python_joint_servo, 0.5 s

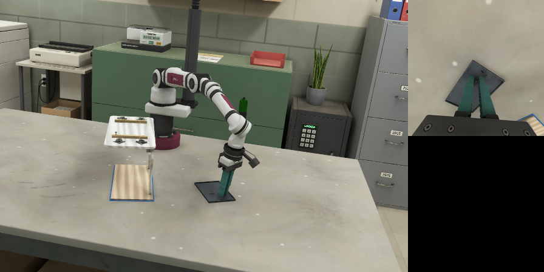R joints -40 76 36 -29 90 135, 419 339 18, -6 -13 -99, 86 -50 1, 11. Camera 1778 473 669, -94 -15 -32, -19 98 9
arm.servo_j([-0.705, 1.322, 0.632, -0.514, 1.567, 2.359])
arm.gripper.move(0.011)

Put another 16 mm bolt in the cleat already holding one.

arm.servo_j([-0.704, 1.331, 0.623, -0.514, 1.567, 2.357])
arm.gripper.move(0.000)
